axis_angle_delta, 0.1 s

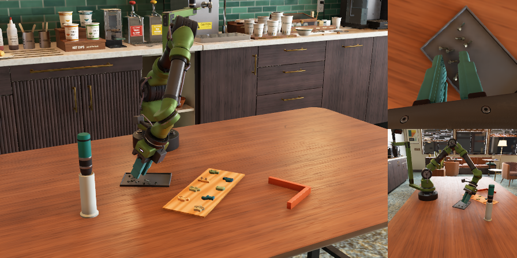R 83 -339 41, -48 14 -87, 28 96 0, 20. Camera 664 -1599 605, -29 91 -30, 95 31 0

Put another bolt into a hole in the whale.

position: -0.4 0.0 -0.7; rotation: -0.12 -0.22 0.97 0.2
